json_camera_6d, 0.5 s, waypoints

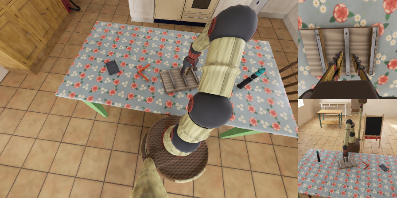R 299 -209 963, 0 40 92, 97 -21 9, 32. Base. Camera 1623, 0 -40 -91
{"arm": {"position": [0.299, -0.209, 0.963], "rotation": [-0.223, -0.894, 0.389, 0.975, -0.206, 0.086], "gripper": 0.032}, "base": [0.000, 0.000, 0.000]}

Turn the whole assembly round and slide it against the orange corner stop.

{"arm": {"position": [0.299, -0.200, 0.985], "rotation": [-0.223, -0.896, 0.383, 0.975, -0.206, 0.086], "gripper": 0.026}, "base": [0.000, 0.000, 0.000]}
